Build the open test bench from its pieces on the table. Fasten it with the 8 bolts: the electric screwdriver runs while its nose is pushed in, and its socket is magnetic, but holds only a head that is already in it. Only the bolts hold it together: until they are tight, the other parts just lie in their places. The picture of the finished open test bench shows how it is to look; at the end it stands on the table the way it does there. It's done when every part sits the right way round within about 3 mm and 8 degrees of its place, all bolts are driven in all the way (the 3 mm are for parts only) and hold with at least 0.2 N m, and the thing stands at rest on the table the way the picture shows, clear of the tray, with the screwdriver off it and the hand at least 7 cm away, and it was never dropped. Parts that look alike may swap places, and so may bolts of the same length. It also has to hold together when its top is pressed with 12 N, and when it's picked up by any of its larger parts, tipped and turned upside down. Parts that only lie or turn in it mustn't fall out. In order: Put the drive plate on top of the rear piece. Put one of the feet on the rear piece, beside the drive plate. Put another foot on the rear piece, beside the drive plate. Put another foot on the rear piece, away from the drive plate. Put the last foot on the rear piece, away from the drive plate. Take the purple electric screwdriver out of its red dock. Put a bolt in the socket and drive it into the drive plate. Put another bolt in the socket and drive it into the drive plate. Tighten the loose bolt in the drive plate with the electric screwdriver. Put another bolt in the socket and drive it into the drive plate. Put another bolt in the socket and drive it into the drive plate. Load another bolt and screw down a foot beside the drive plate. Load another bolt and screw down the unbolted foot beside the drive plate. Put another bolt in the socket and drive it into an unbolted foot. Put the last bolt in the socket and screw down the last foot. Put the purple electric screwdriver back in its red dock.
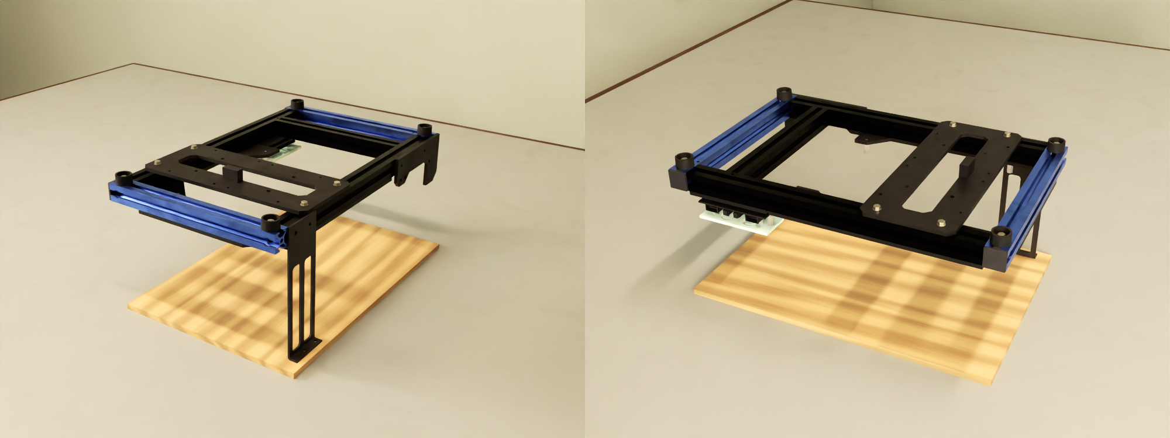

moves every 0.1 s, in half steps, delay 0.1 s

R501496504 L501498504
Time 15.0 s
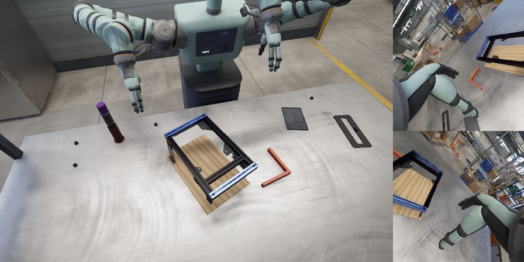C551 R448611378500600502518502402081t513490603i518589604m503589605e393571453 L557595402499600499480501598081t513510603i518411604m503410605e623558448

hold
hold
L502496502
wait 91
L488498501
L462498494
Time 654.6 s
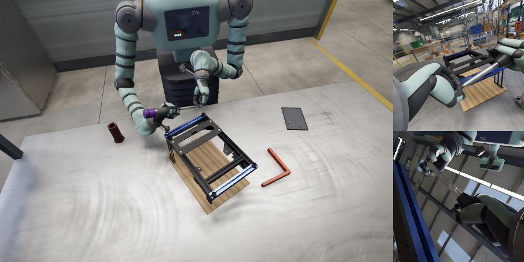C551 R477633376569468435518421558000t531555585i516529561m505527561e406652452 L496647401462581454444519580000t515465590i516455592m506463556e546656481

R502502498519508512500
R500504498526512517500
R498506500528512516500i502509484
R498506500526510515500
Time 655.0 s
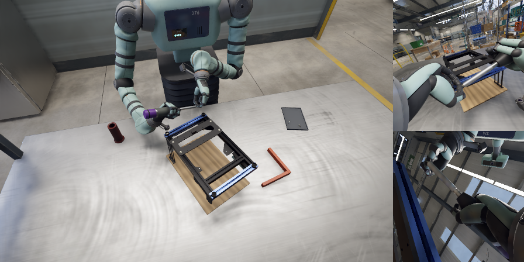C551 R477634375568477430524417551000t531555585i517528561m505527561e405652455 L496647401462581454444519580000t515465590i516455592m506463556e546656481

R500504500519508512500
R502500502508504506500m500512486
R503494503496498499500
R503492505488496492500
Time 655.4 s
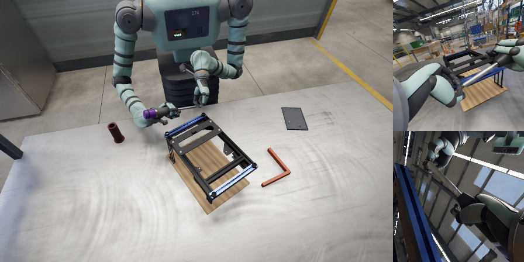C551 R476636375566492425533413538000t531555585i517528561m505527561e401652459 L496647401462581454444519580000t515465590i516455592m506463556e546656481

R503490505483494489500
R503488505479492490500
R503486505479492488500i501509485
R503488505479494488500
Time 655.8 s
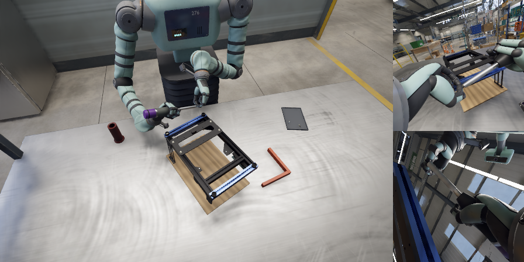C551 R477634376568478430524417550000t531555585i517528561m505527561e404652455 L496647401462581454444519580000t515465590i516455592m506463556e546656481

R503490505481494490500t498503499
R500494502493498497500
R498496498508504506500
R493498495515506511500
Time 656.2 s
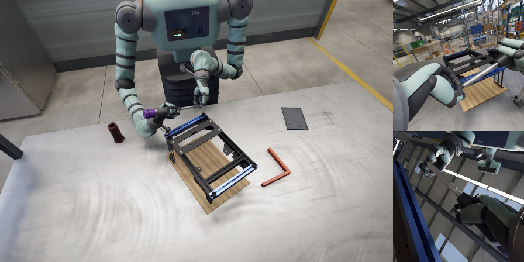C551 R477633376569466436517421560000t531555586i516529561m505527561e407652451 L496647401462581454444519580000t515465590i516455592m506463556e546656481

R490498494517506511500 Lt501497499
R493496495512504508500
R494494499505502503500
R493486504
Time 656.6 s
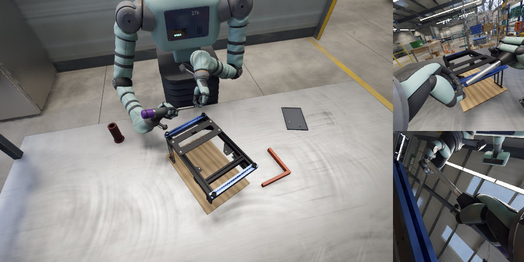C551 R475633374568477431524417550000t531555586i516529561m505527561e403651454 L496647401462581454444519580000t515465590i516455592m506463556e546656481

R494478510
R494472518t498504498i502509485
R495466524
R499470523
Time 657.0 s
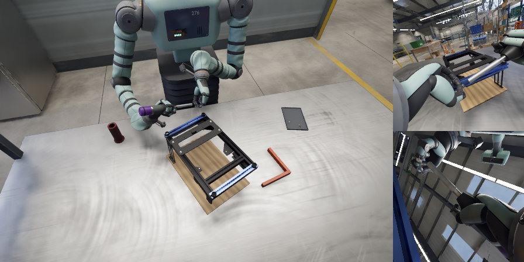C551 R473631375568478430524417550000t531555586i516529561m505527561e401651456 L496647401462581454444519580000t515465590i516455592m506463556e546656481

R500478516
R500486508
R501492504
Rt497504497
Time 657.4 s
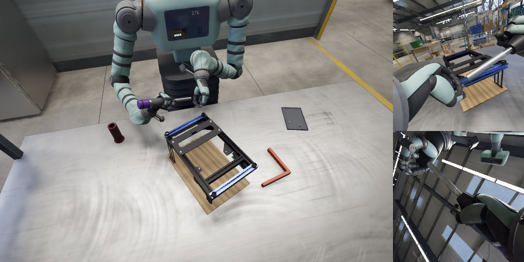C551 R473626379568478430524417550000t531555586i516529561m505527561e399651458 L496647401462581454444519580000t515465590i516455592m506463556e546656481

hold
Re490494494
hold
hold
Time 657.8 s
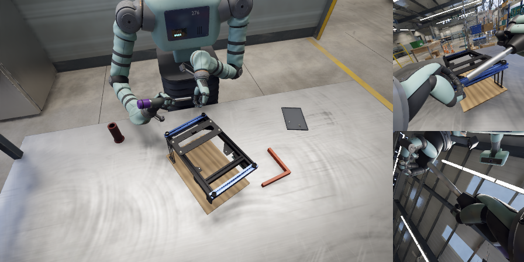C551 R473625379568478430524417550000t530555585i516529561m505527561e398650458 L496647401462581454444519580000t515465590i516455592m506463556e546656481

hold
hold
hold
hold
Rt498503499
hold
hold
hold
Rt498503498
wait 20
R502498502
R505504497498500500500
R506510492495498497500
R508516490493496495500t498503499
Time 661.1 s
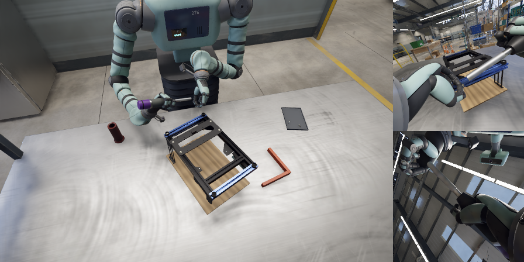C551 R473626379568477430524417551000t531555585i516529561m505527561e399650457 L496647401462581454444519580000t515465590i516455592m506463556e546656481

R510518490493498497500
R510516488493498497500
R508514488493498497500
R505508493496498499500
